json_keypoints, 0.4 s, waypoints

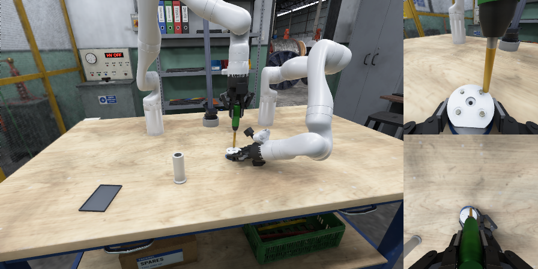R 379 28 192, 1 1 -100, 0 100 1, 29. L 404 25 18, -74 -53 -42, -58 81 0, 65. Camera 1072 -216 415, -91 13 -40, 16 99 -2
{"right": {"points": [378.0, 27.0, 312.1, 378.8, 3.1, 192.0, 378.7, 52.3, 192.3]}, "left": {"points": [492.7, 88.2, 68.3, 379.4, 59.6, 17.9, 428.9, -9.7, 17.8]}}

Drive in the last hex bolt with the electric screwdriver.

{"right": {"points": [378.3, 26.2, 304.7, 378.4, 15.8, 184.7, 378.4, 35.8, 184.6]}, "left": {"points": [493.7, 89.2, 67.9, 382.0, 58.2, 17.2, 428.6, -6.5, 17.0]}}
